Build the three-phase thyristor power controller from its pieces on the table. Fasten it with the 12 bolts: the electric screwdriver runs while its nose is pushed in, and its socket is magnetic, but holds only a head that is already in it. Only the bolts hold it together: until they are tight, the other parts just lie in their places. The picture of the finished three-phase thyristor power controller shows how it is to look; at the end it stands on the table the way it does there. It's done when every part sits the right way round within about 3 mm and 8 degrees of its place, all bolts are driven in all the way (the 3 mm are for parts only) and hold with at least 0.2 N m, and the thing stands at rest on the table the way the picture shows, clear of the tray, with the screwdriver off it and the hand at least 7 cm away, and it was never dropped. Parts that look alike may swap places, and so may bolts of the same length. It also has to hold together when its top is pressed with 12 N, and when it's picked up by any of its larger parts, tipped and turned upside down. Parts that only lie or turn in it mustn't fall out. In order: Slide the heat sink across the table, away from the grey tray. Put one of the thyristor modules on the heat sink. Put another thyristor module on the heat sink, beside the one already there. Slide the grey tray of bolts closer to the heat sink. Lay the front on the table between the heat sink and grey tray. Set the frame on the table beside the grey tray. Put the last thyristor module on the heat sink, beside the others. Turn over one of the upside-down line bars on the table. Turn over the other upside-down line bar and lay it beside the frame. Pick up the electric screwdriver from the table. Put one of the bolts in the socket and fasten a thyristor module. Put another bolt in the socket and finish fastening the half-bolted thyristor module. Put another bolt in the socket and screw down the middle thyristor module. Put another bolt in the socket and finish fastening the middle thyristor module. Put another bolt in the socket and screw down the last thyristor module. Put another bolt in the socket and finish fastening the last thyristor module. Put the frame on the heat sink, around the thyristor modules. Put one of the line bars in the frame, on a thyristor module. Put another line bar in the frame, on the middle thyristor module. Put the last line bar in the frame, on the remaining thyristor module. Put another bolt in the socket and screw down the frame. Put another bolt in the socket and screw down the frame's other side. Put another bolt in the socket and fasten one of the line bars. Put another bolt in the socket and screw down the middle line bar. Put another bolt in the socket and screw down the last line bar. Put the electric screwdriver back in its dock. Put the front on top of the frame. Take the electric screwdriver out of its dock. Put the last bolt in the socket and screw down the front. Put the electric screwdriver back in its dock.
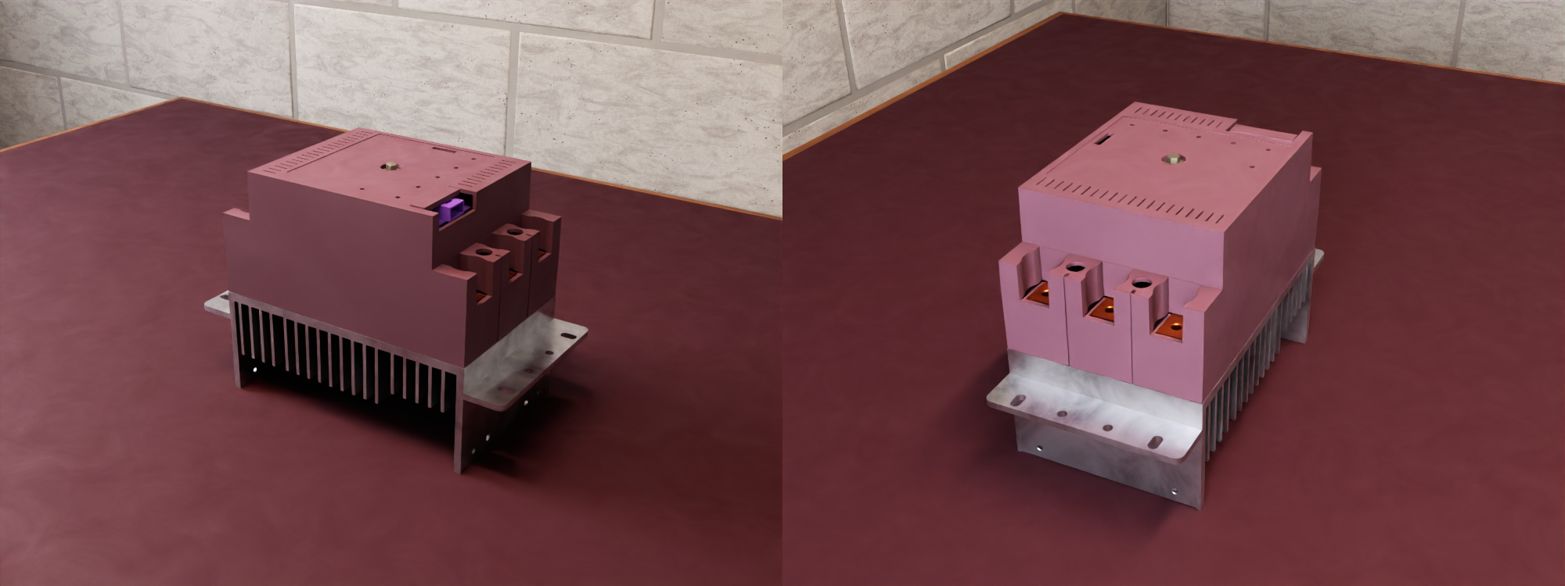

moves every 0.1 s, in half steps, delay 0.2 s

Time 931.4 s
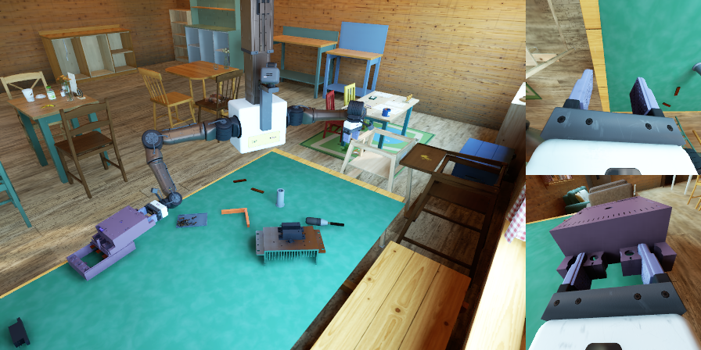C532 R357738528438502422422500562071e357676611 L620685635500600500420501440060e642675705

R459500443
R456500443499504502500
R452500442500504500500
R454498446
R457498451
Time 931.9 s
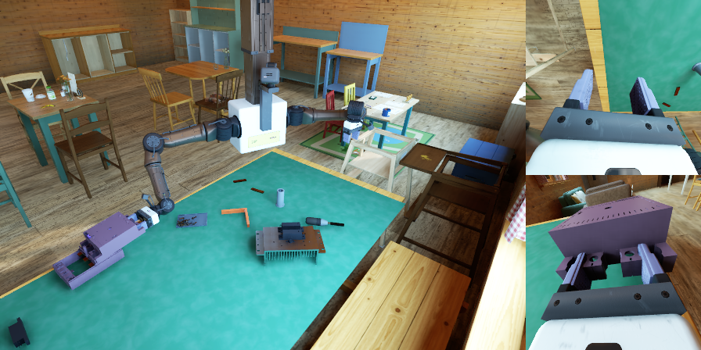C532 R349738515435502424424501565071e360679605 L620685635500600500420500440060e642675704

R457498454
R459498456
R459496456e521504468
R462496458501502498500
R472496469
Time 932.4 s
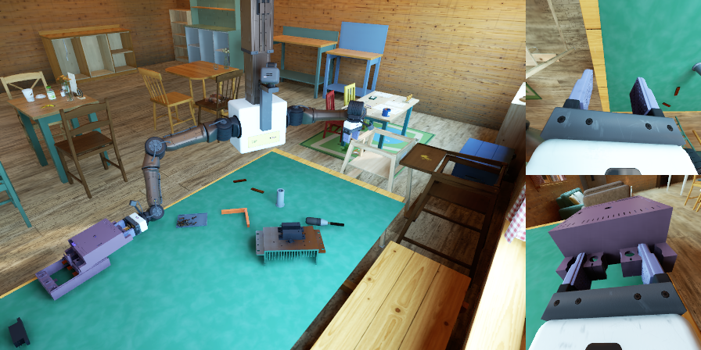C532 R340738505435502424424501565071e364681598 L620685635500600500420501440060e642675704

R484498484
hold
hold
hold
hold
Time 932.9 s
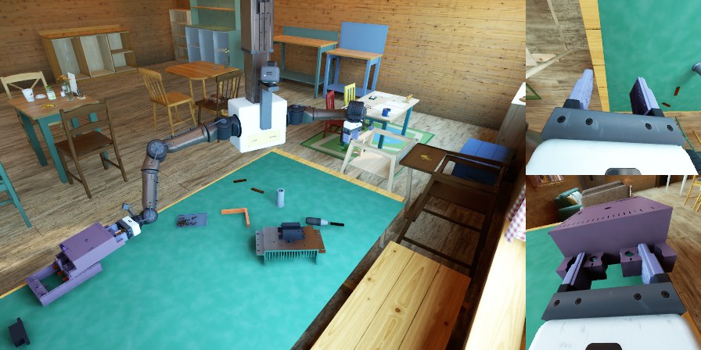C532 R334738499434502425425501566071e367682594 L620685635500600500420500440060e642674705

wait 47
R492498501 B500500501
R484498507500502500500 B500500504
R476500516500504500500 B500500508
R467500524500506500500 B500500512
R459500531500506500500 B499500514
R455498535500508500500 B499500517
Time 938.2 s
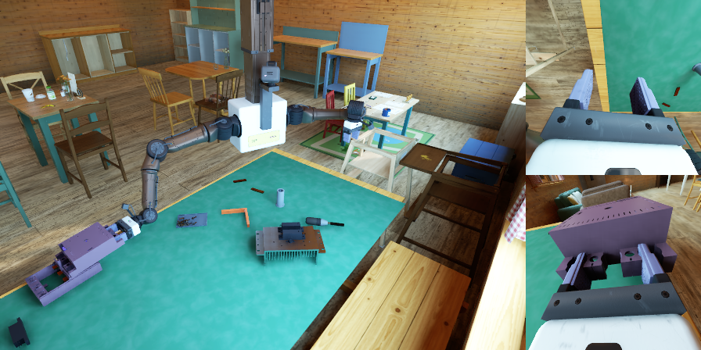C532 R334738499434502425425501566071e367681594 L620685637500600500421500439060e642674707

R450498542500508500500 B500499519
R445498545500510500500 B500499521
R440498547500510500500 B499500522
R441498550500510500500 B499500523
R439500551500510500500 B499500523
